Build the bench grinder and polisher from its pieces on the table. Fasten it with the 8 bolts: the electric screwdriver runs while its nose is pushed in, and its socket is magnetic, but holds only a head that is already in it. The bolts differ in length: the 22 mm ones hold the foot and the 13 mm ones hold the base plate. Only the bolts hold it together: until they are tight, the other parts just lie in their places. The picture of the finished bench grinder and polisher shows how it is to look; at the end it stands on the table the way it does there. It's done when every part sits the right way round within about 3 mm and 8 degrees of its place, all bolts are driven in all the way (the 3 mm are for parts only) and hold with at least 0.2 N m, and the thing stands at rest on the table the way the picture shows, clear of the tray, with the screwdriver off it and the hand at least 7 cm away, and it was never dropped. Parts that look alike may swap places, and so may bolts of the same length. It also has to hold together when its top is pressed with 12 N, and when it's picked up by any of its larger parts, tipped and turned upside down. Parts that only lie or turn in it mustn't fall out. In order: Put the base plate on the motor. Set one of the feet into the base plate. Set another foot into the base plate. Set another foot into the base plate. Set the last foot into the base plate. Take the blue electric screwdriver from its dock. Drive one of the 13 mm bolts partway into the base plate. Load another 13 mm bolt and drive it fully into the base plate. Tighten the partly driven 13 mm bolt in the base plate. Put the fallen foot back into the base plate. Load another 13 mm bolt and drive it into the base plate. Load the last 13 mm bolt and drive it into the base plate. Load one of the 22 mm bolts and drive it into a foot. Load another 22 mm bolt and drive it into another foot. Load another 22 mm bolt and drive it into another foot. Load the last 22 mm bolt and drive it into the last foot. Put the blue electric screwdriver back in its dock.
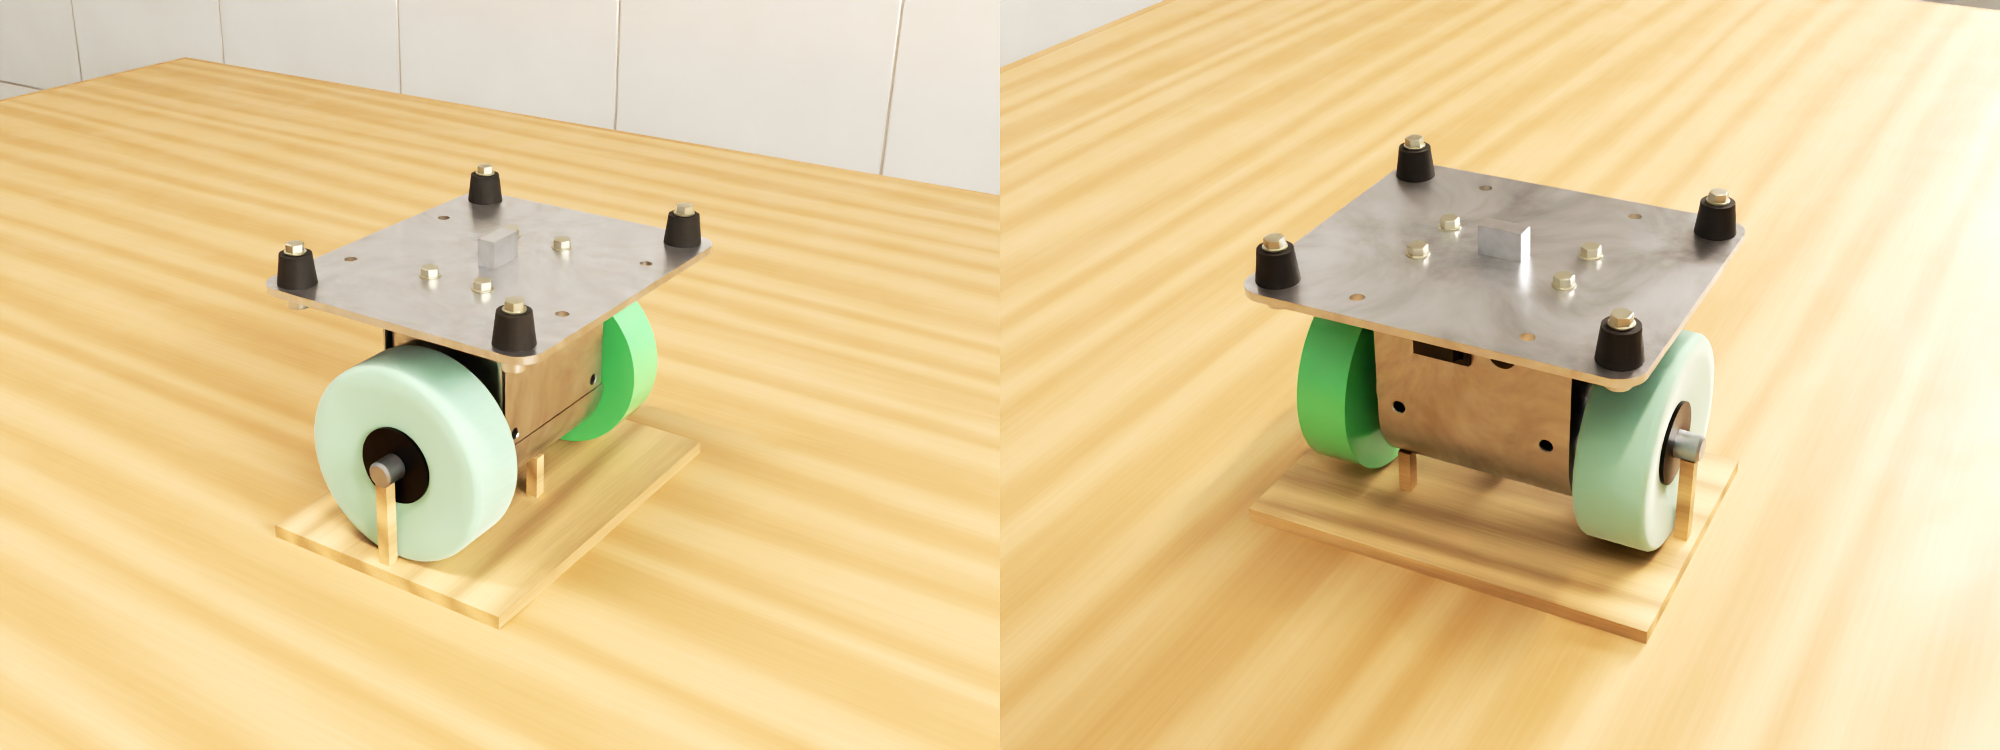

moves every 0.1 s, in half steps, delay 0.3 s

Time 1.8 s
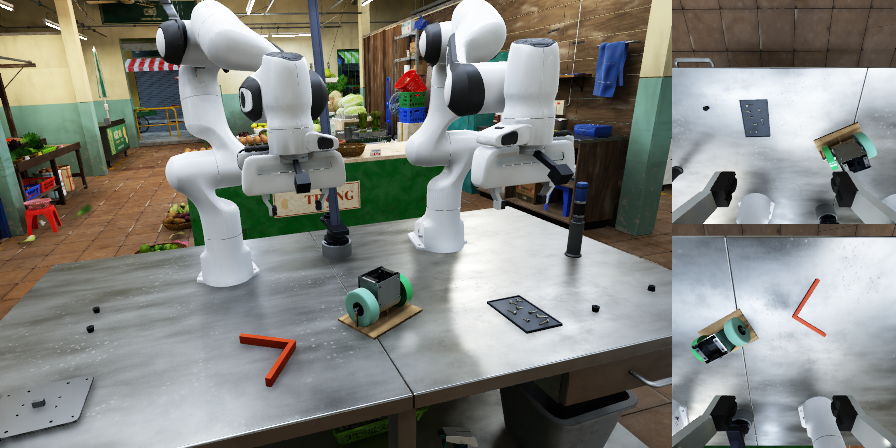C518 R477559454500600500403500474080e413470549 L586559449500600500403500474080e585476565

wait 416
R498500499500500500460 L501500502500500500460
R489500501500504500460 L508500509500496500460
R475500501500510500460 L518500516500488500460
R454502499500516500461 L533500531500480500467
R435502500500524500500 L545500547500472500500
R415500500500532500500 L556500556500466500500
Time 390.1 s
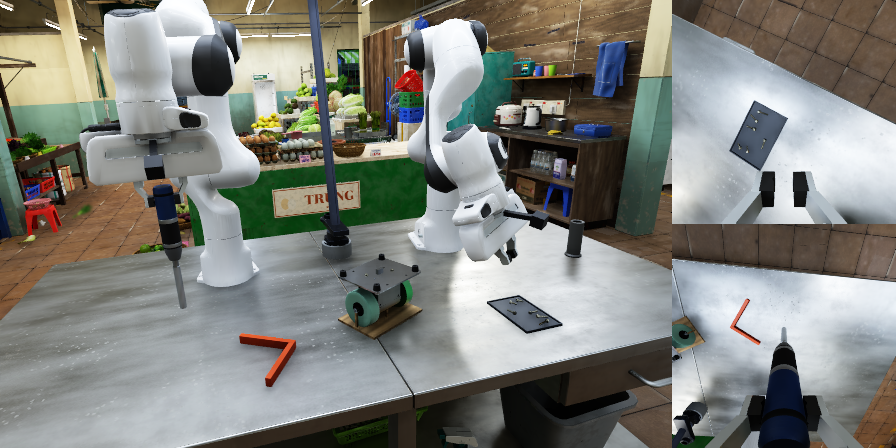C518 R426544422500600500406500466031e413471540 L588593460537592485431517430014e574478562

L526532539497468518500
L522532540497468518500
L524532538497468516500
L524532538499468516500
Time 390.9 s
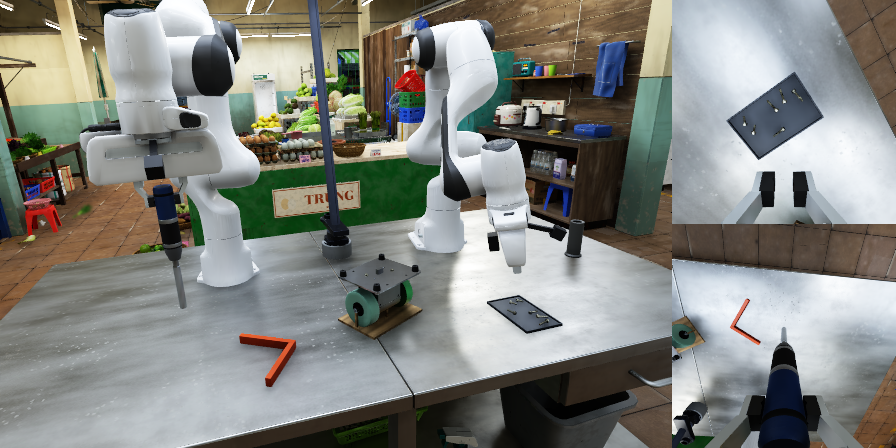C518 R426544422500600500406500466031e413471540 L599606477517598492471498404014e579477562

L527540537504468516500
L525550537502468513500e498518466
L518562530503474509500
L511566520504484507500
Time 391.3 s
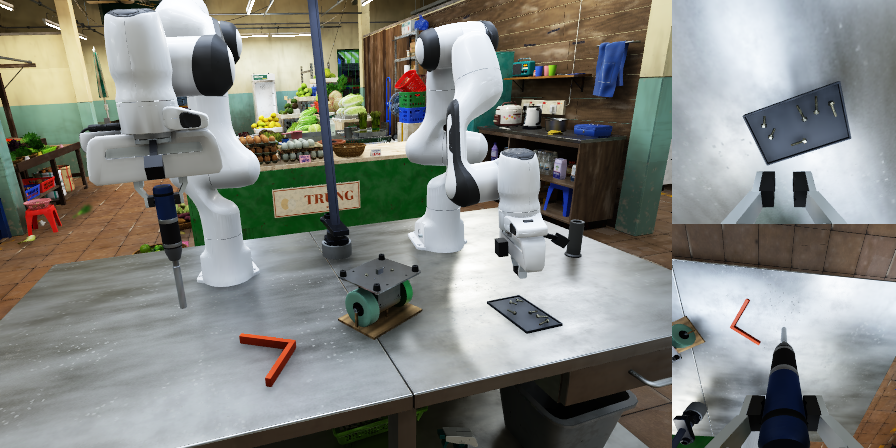C518 R426544422500600500406500466031e413471540 L605614485507600496497497400014e581478560

R500498500 L507558511503492505500
L503540503
L500520500
L500508500
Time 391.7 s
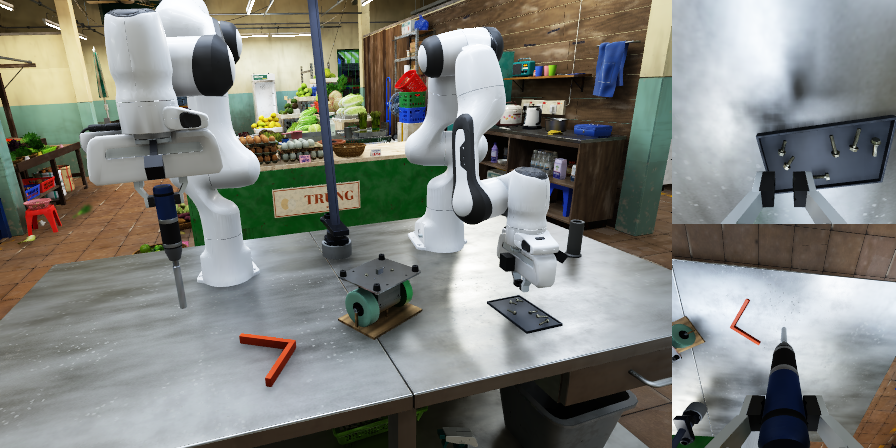C518 R426544422500600500406500466031e413471540 L608627490500600499514499401014e581483551

hold
hold
hold
hold
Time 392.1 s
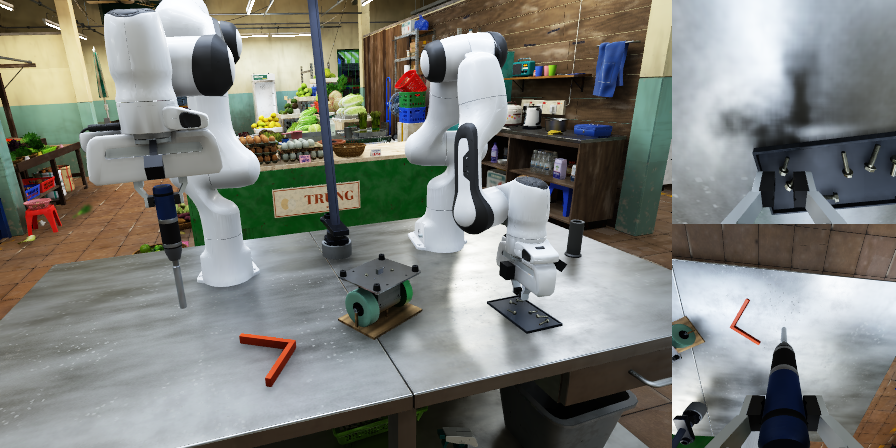C518 R426544422500600500406500466031e413471540 L609631491500600499514500401014e582486546

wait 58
L500502500
L500506500500498500500
L500510500
L500508500
L500506500
L500504500
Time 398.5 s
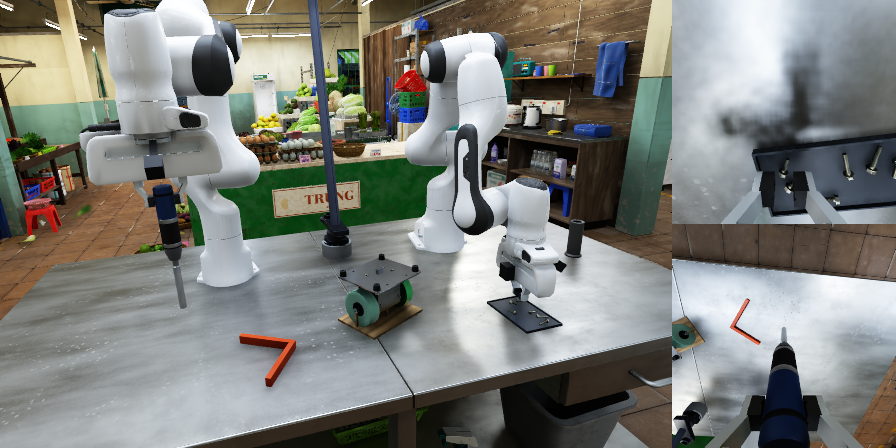C518 R426544422500600500406500466031e413471540 L608632491500600499515500401014e582487545

L500506500
L500506500
hold
L500504500
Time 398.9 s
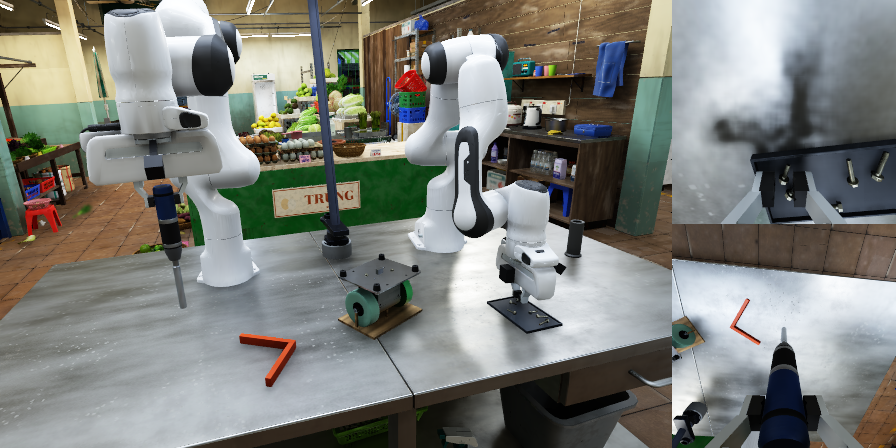C518 R426544422500600500406500466031e413471540 L609633491500600499515500401014e582488544

hold
hold
L500502500
L500502500500500500485
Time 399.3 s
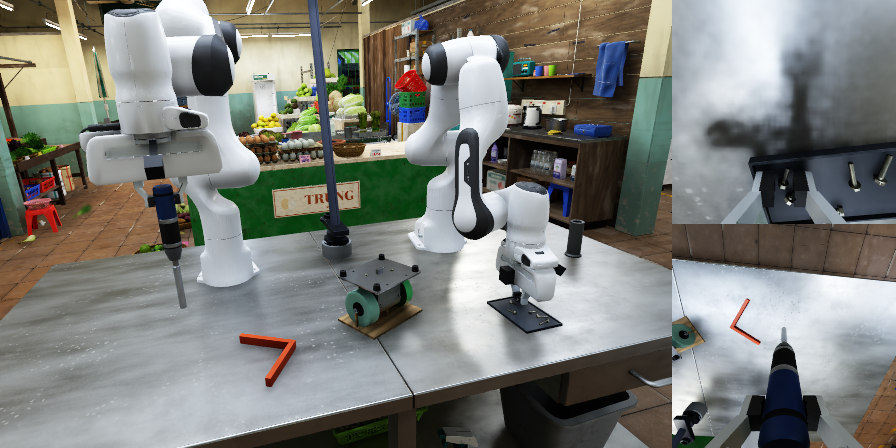C518 R426544422500600500406500466031e413471540 L608634491500600499515500401014e582488543

hold
hold
hold
L500496500
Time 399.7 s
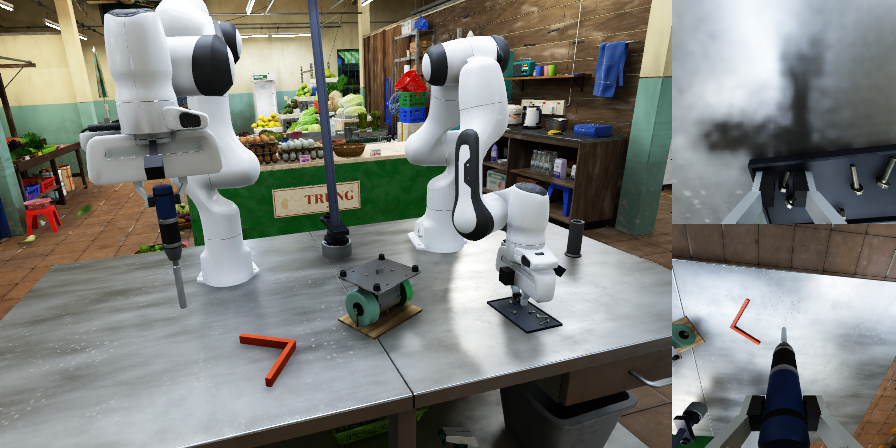C518 R426544422500600500406500466031e413471540 L609634491500600499515500401010e582489543

L500490500
L499484498
L495486488
L491490481
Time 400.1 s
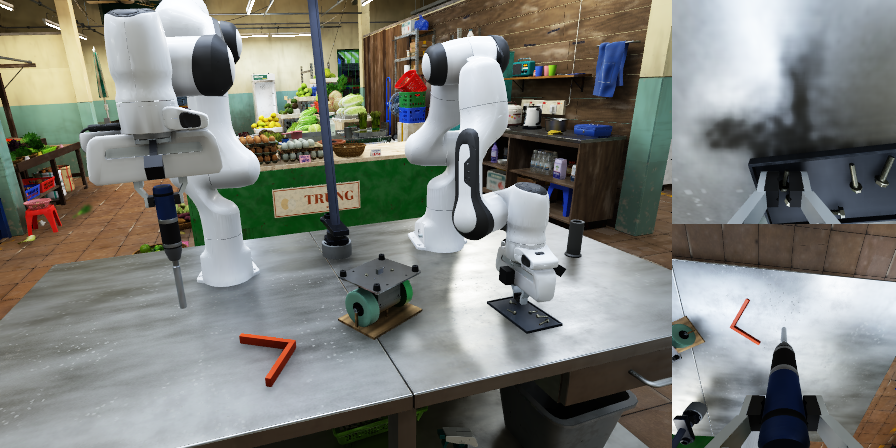C518 R426544422500600500406500466031e413471540 L609634491500600499515500401008e582488543

L488496476502500499500
L489498474
L487500473
L488500476
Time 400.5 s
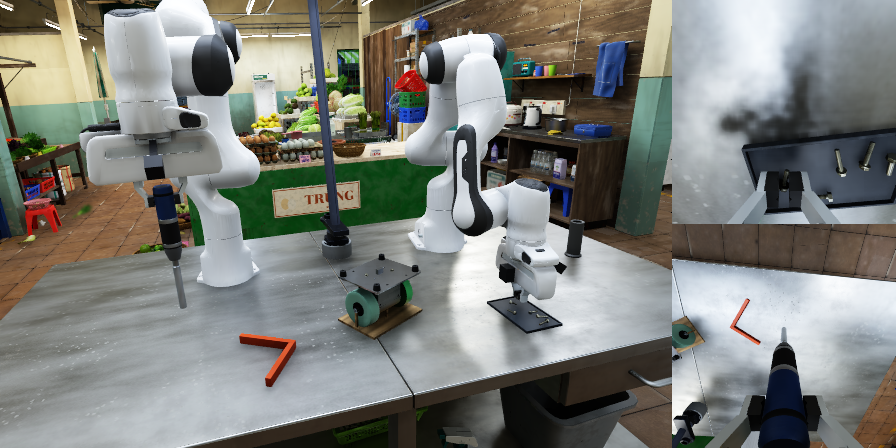C518 R426544422500600500406500466031e413471540 L607631488500600500515500401008e581487545

L488504476498500501500
L491506481
L495510490
L499512498
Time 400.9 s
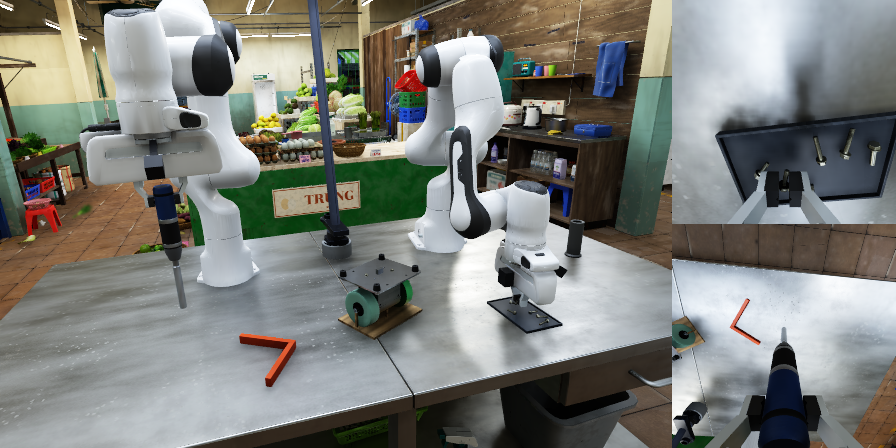C518 R426544422500600500406500466031e413471540 L605631482500600500515500401008e579489543

L500510500
hold
L501502498
L500502500500500500514
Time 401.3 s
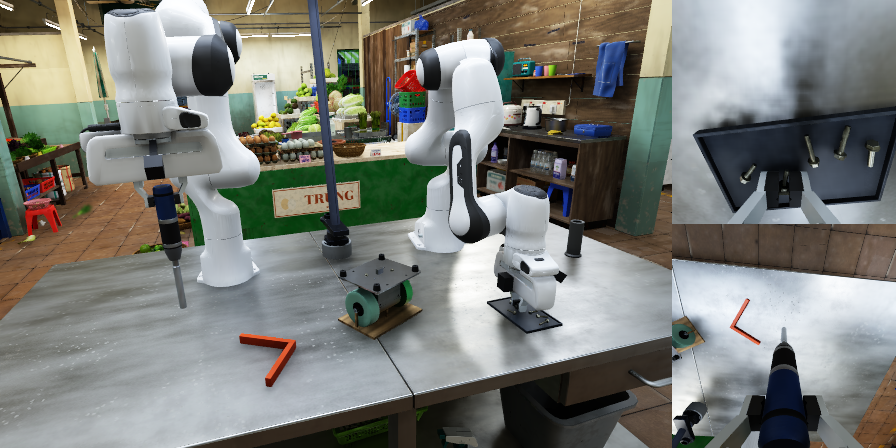C518 R426544422500600500406500466031e413471540 L604634480500600500515500401008e578491541

L500502500500500500504
hold
hold
hold
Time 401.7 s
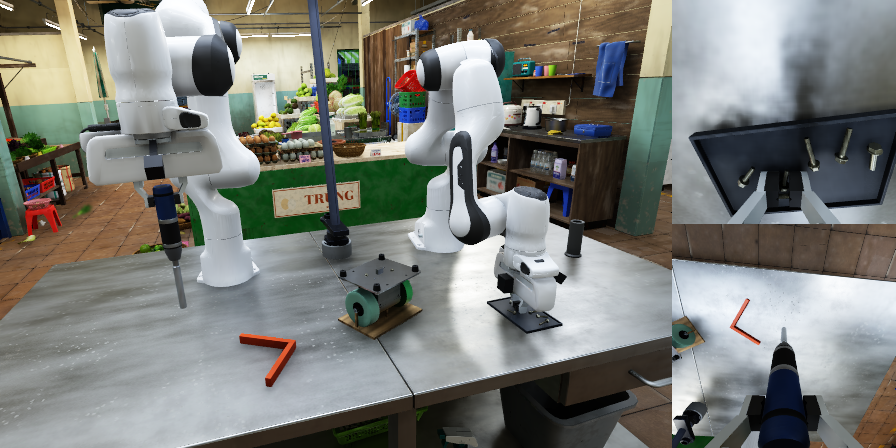C518 R426544422500600500406500466031e413471540 L604634480500600500515500401012e579491540

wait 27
L502498501500498500500
L506498502500494500500
L508498500500490500500
L510498501500490500500
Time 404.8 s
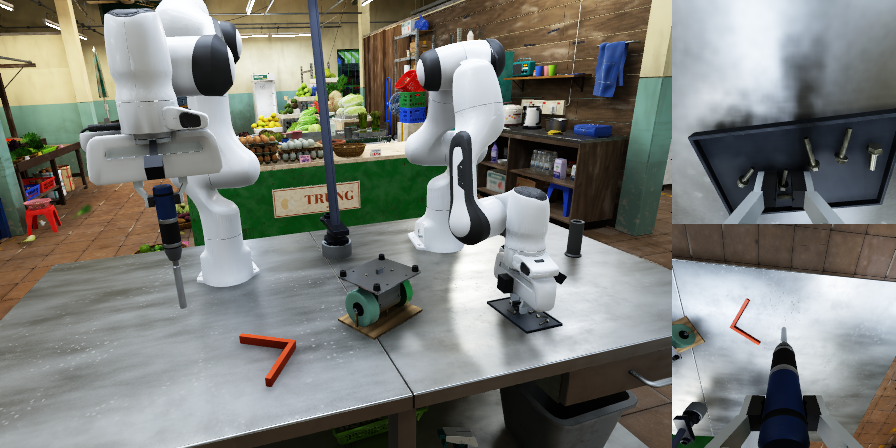C518 R426544422500600500406500466031e413471540 L604634480500600500515500401012e579491540

L508498500500492500500
L504500501500494500500
hold
L500502500
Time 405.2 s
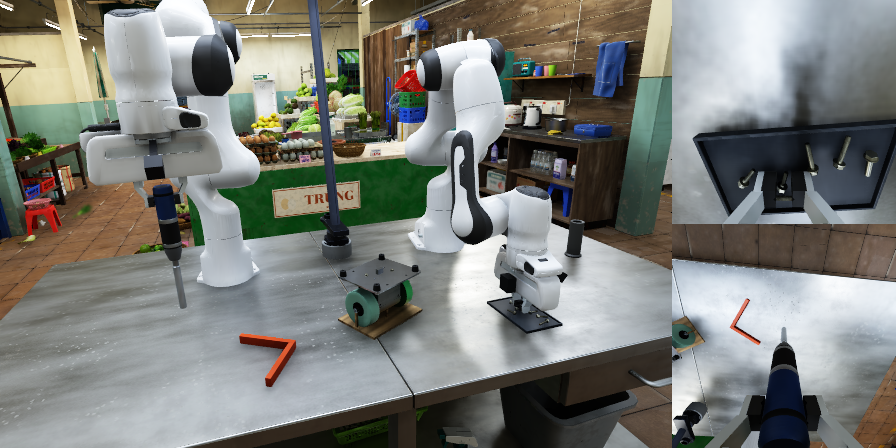C518 R426544422500600500406500466031e413471540 L605634480500600499521500402012e579491540

L500502500500500500488
hold
hold
hold
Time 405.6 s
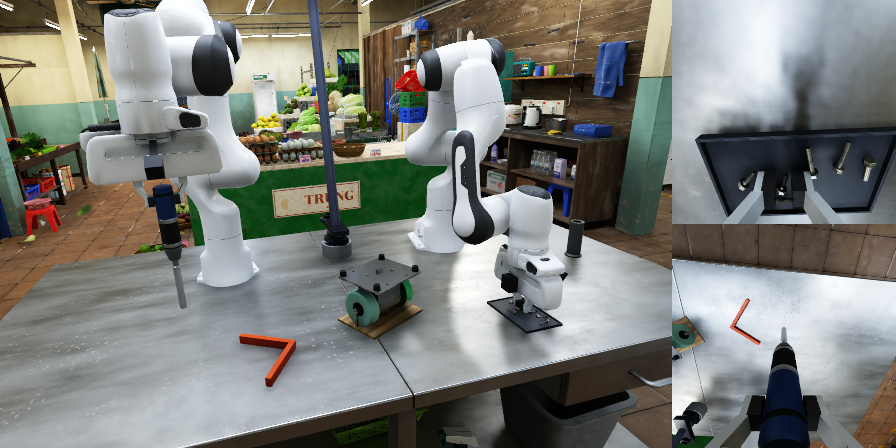C518 R426544422500600500406500466031e413471540 L606634480500600499523500403012e579491540

hold
hold
hold
hold
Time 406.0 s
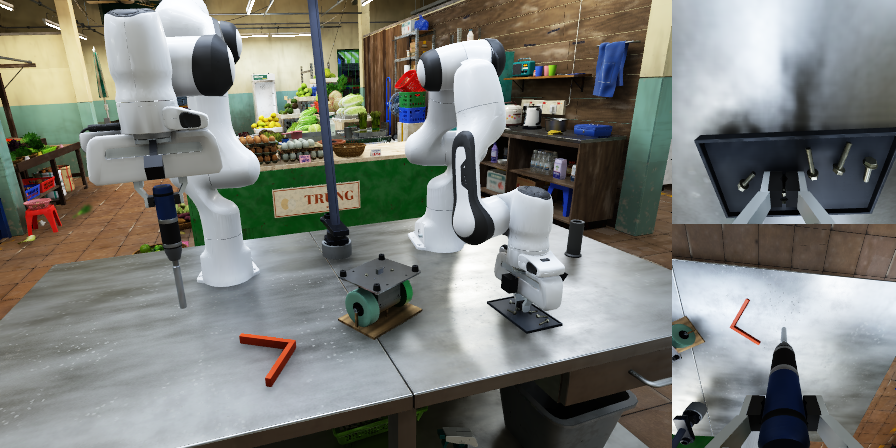C518 R426544422500600500406500466031e413471540 L606634480500600499524500403003e579491540

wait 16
R504498501 L500498500
R512498503501500498500 L500488500
R526498510501498496500 L500472500
R546498520502498492500 L498452501499500502500
R569498529501496490500 L491434503500500508500
R585498536502494486500 L480420503497500518500
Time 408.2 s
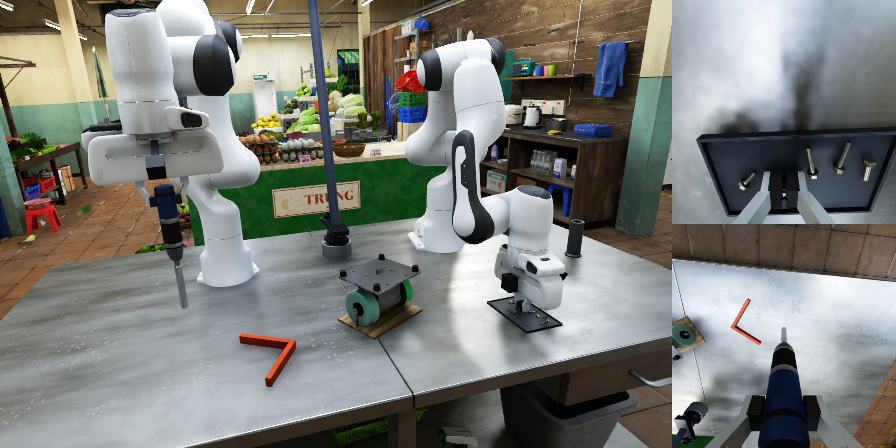C518 R427544423500600500406500466031e413471540 L606633481500600499523500403003e579491541

R592498540505494485500 L472416504494500527500
R596498541505496485500 L465426506492498533500
R598500542503496484500 L463438506491498537500
R598498542503494482500 L461446505491500537500
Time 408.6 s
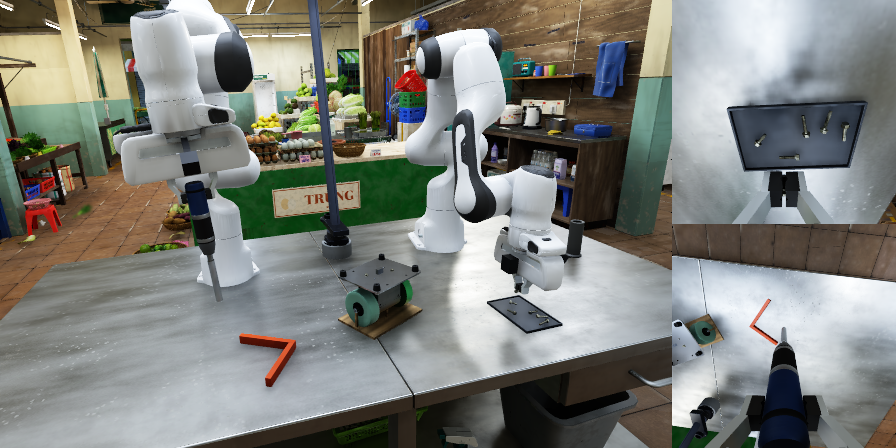C518 R440544428508600502407508463031e414470544 L604620481494600498523499403003e581482552

R600498542503494482500 L461446505491500539500
R598496542503494482500 L461446505492498539500
R598496542503494482500 L463446506493498538500
R598498542503494482500 L461446505493500531500
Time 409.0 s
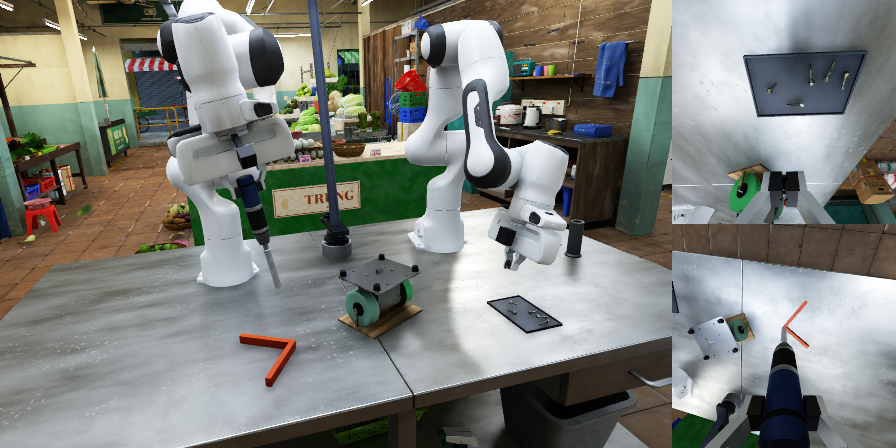C518 R461544437519598505410520460031e415470547 L596606482470595491524499403003e586476565

R598498542503494484500 L466452502495500524500
R598498542503496484500 L473466498
R598498542503496482500 L484480497
R598500542503494482500
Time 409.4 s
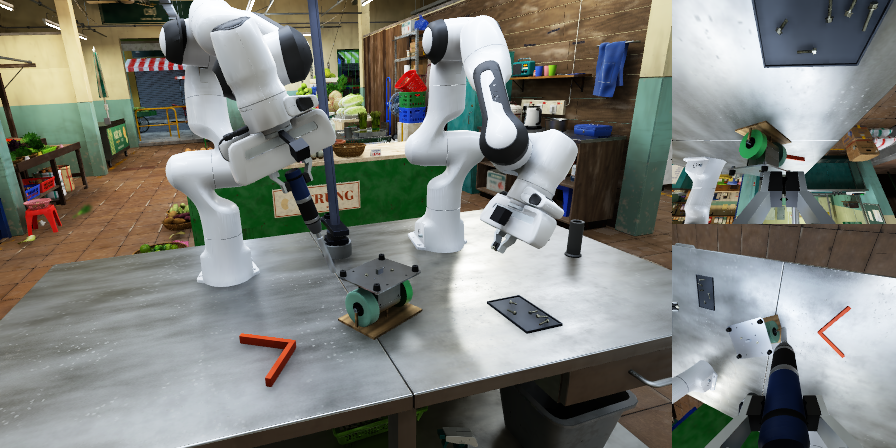C518 R482544446531595508415531457031e416470548 L588595484447584486525500403003e588473574

R597498539501494482500
R599498540501496482500
R598498542501496482500
R600498542501496482500
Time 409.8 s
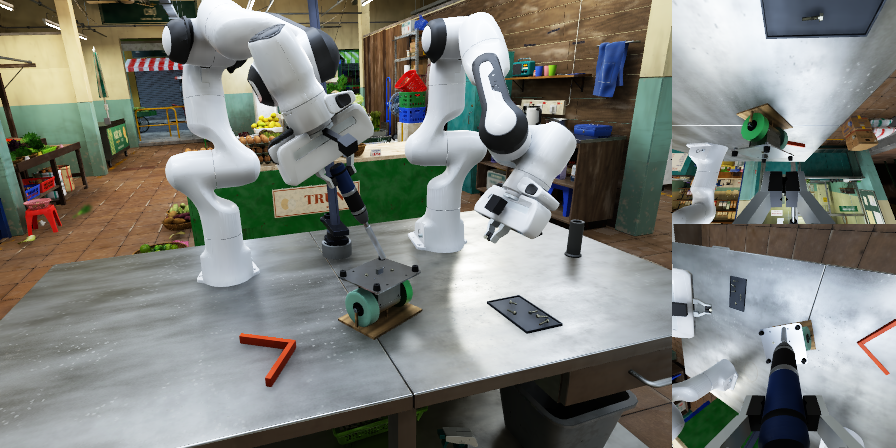C518 R503544455542590511421542455031e418471547 L584589483443581485526500403003e588472578

R599498540501496482500
R599498540501496482500
R593500538501496484500
R578510532500496487500
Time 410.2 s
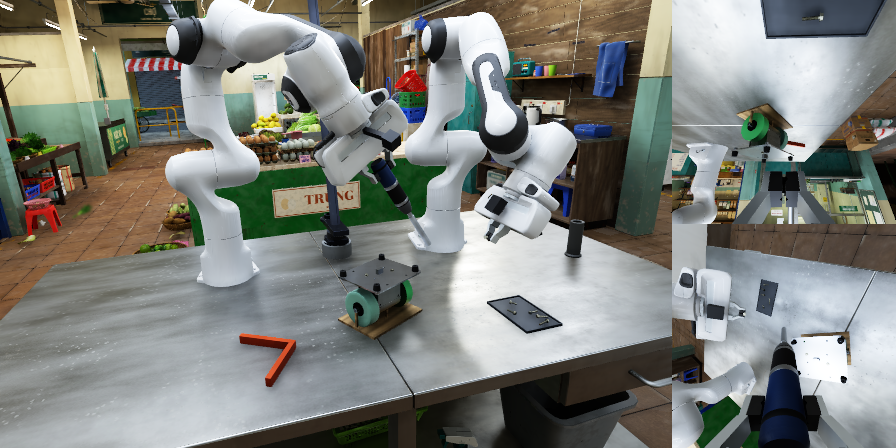C518 R525544464552584514429552453031e421471543 L584590483443581485526500403003e588472578

R560516522501498490500
R536518511
R517514505
R506508502
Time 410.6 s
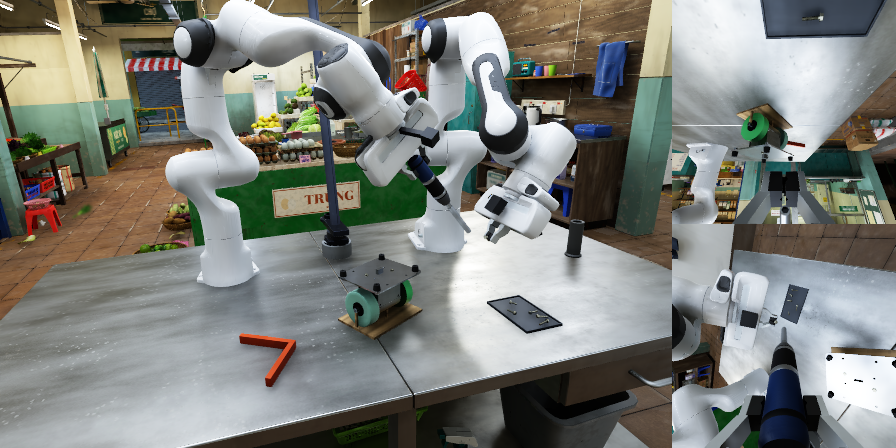C518 R544544472560578516436559451031e426473537 L584590483443581485526500403003e588472578

hold
hold
hold
hold
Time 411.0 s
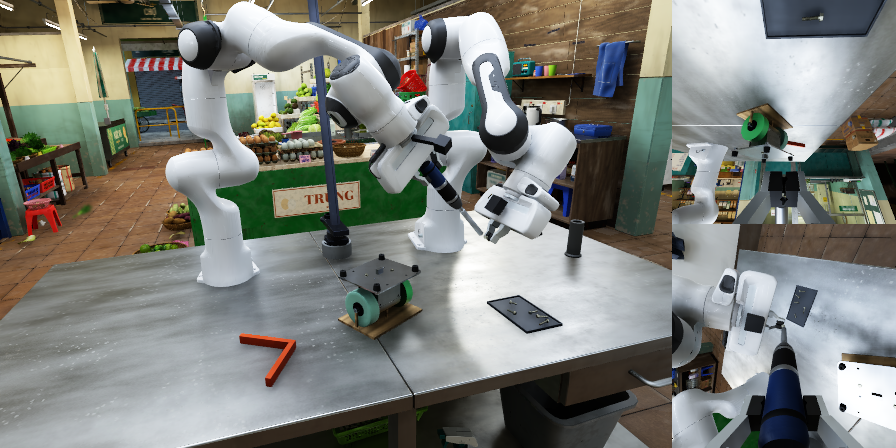C518 R549548474562577517438561451031e429474534 L584590483443581485526500403003e588472578

R501498498
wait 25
L498498499
L494496500
L492494500
L494492498
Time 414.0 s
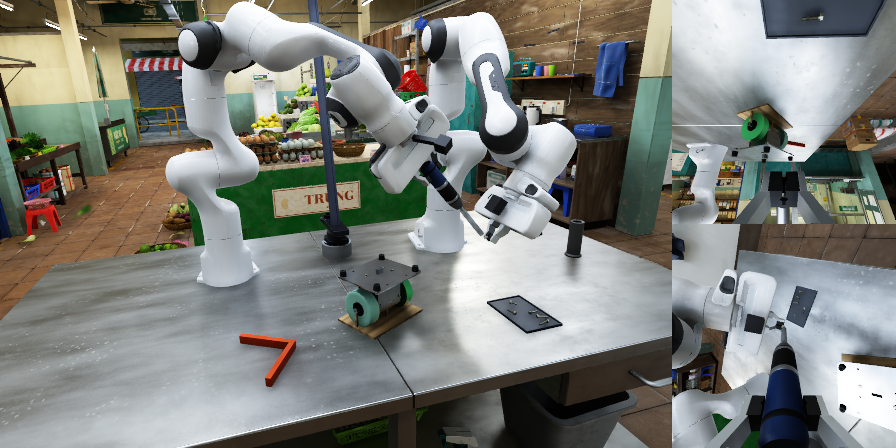C518 R549548474562577516437561451031e429474534 L584590483443581485526500403003e588472578

L496494499
L496496499
L496496499
hold
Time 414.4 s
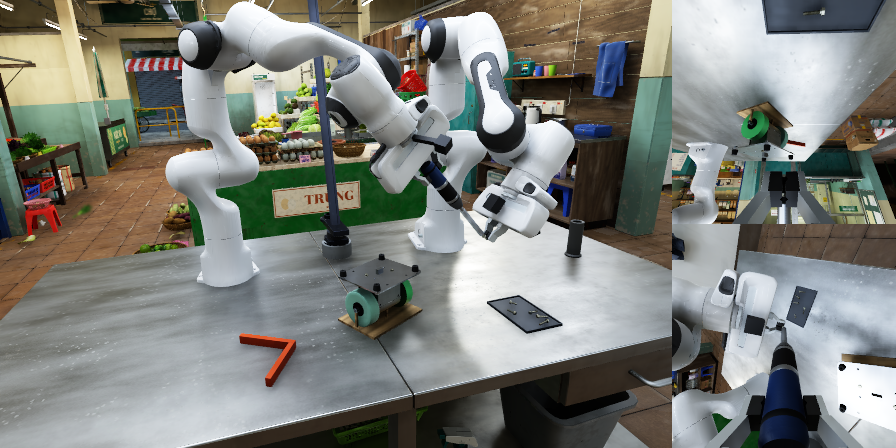C518 R549548474562577516437561451031e429474534 L583589483443581485526500403003e588472579

L498496499
hold
L498496499
L498498499
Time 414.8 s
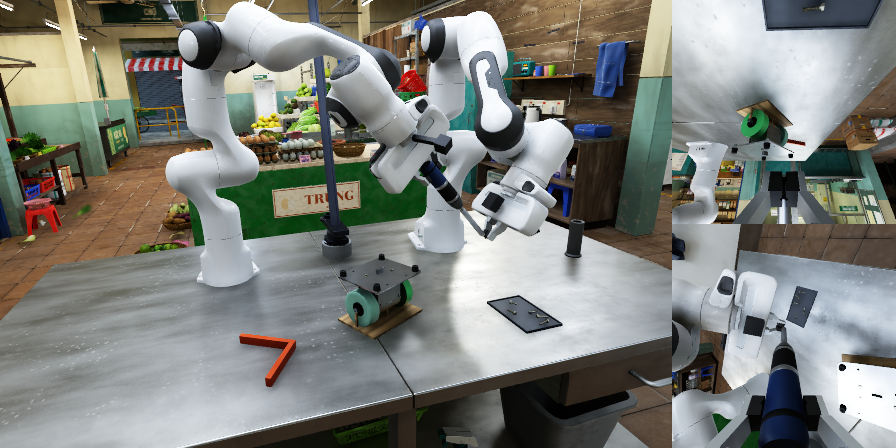C518 R549548474562576516438561451031e429474534 L582588483443581485525500403003e588472579

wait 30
L498496499
L496494499
L494492498
L494492498
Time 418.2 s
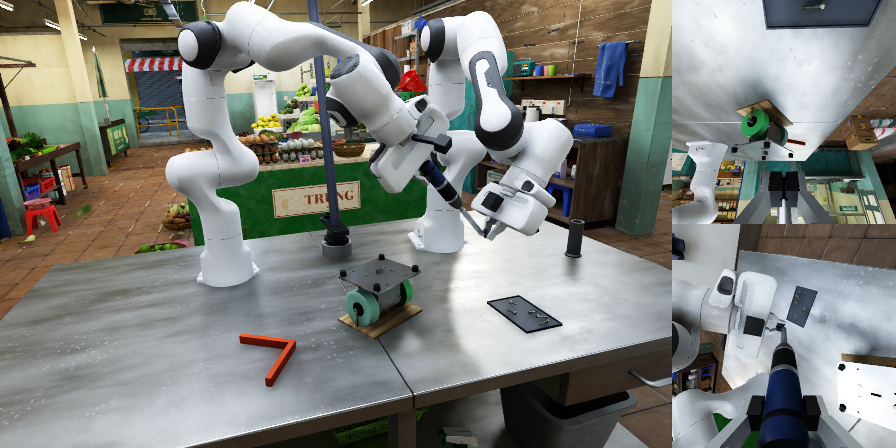C518 R549547474562577516438561451031e429474534 L582588483443581485526500403003e588472579

L494492498
L494492498
L496494499
hold
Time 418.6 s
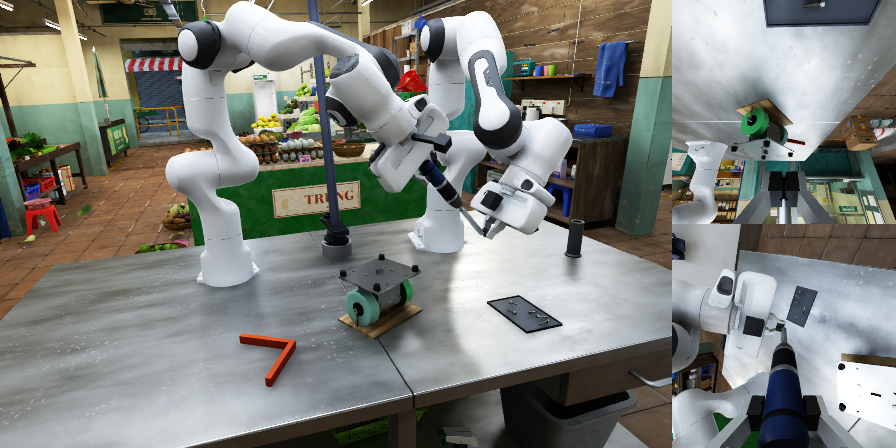C518 R549547474562576517438561451031e429474534 L581587483443581485526500403003e588472580

hold
hold
L500500500
L504504501
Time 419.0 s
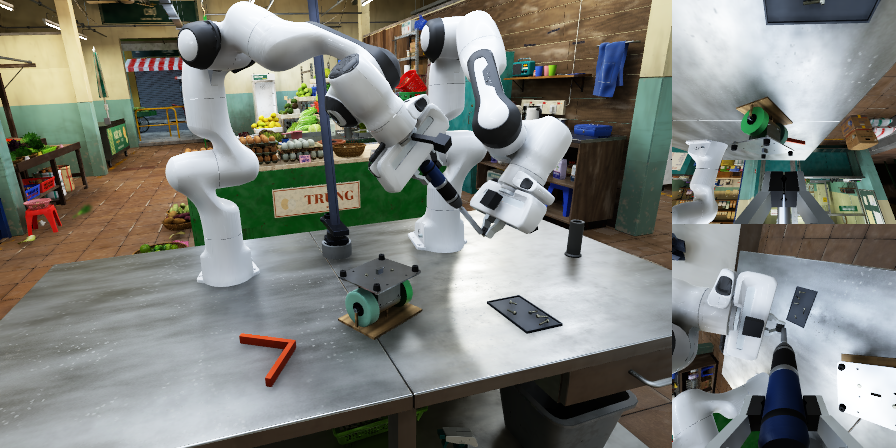C518 R549547474562576516438561451031e429473534 L581586483443581485526500403002e588472580

L504504501
hold
L500500500
hold
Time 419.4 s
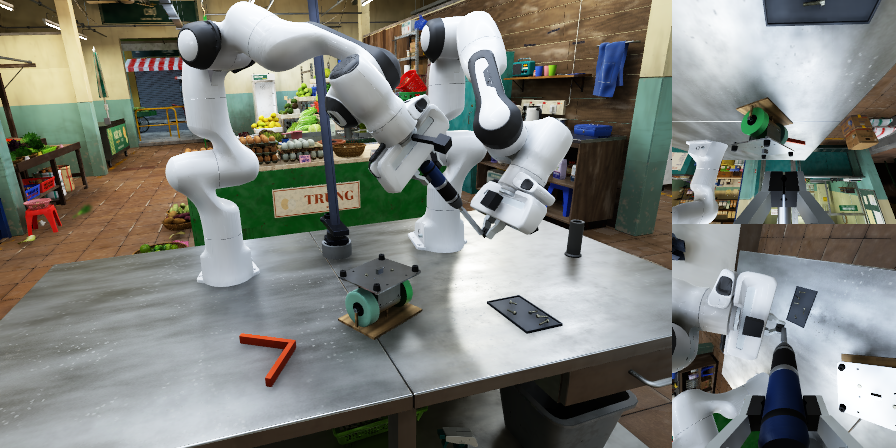C518 R549547474562576516438561451031e429474534 L581587483443581485526500403002e588472580

hold
hold
hold
hold
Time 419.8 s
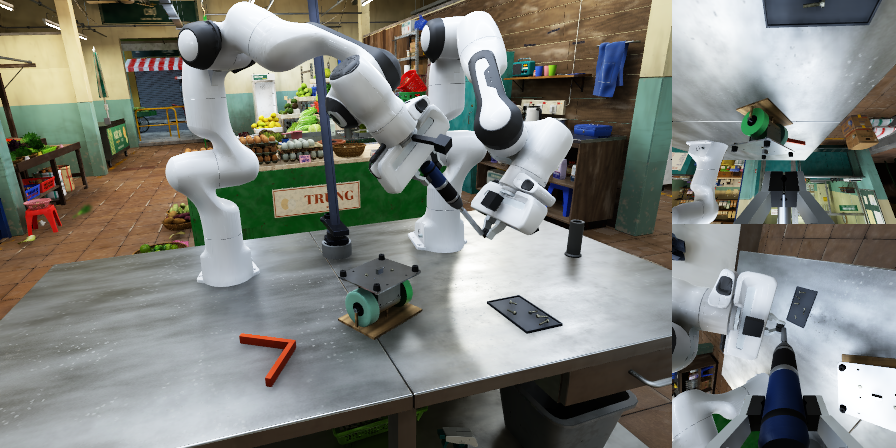C518 R549548474562576516438561451031e429474534 L582587483443581485525500403002e588472580

hold
hold
hold
hold
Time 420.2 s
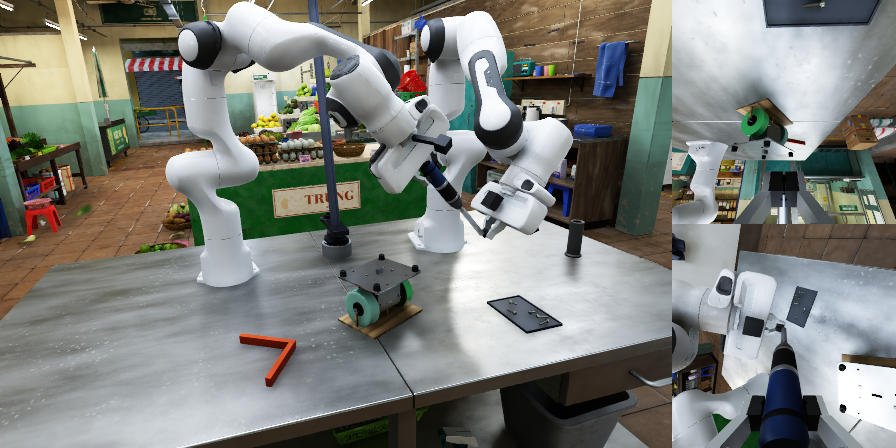C518 R549548474562576516438561451031e429474534 L582587483443581485526500403002e588472580

hold
hold
hold
hold
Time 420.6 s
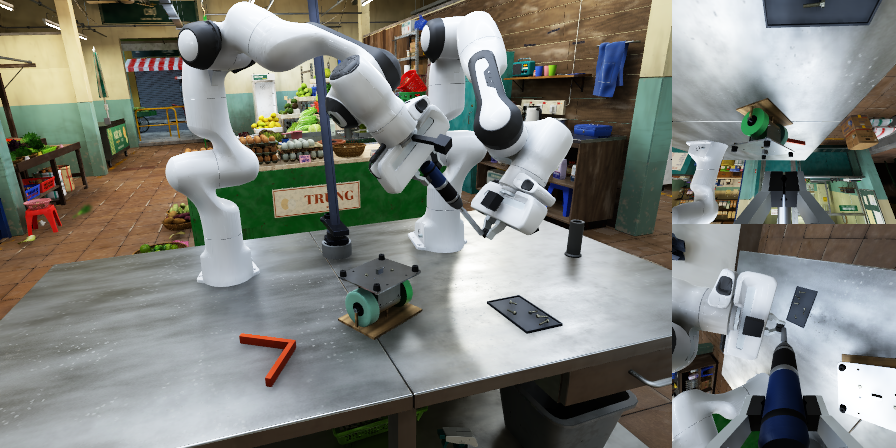C518 R549548474562576516438561451031e429474534 L582587483443581485526500403002e588472580

hold
hold
hold
hold
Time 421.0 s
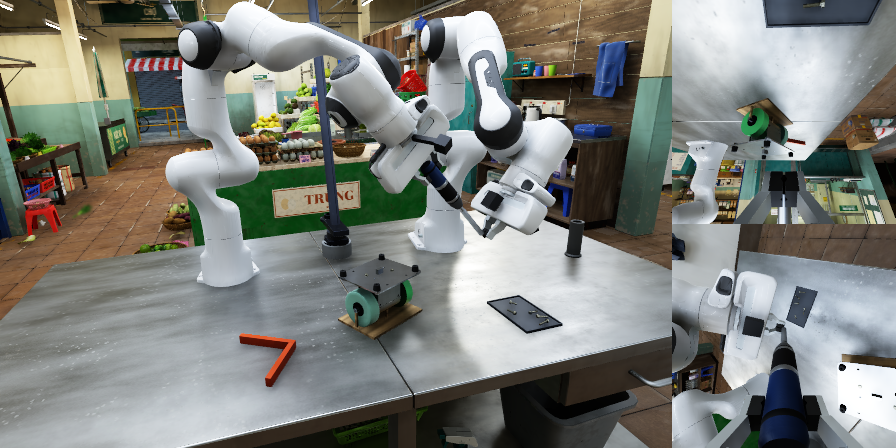C518 R549548474562576516438561451031e429474534 L582587483443581485526500403002e588472580

hold
hold
hold
hold
hold
